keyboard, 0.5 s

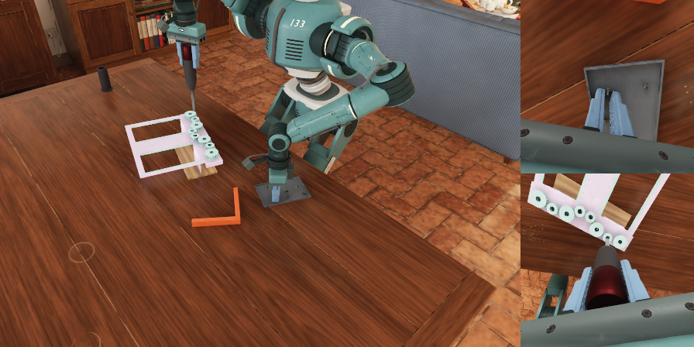R -209 507 1151, 0 100 0, -90 0 44, 38. L 62 778 841, 0 100 0, 1 0 100, 9. Base. Camera 1554, 1 64 77, 100 -2 0

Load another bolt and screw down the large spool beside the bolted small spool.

R> x10 L> a1 x9
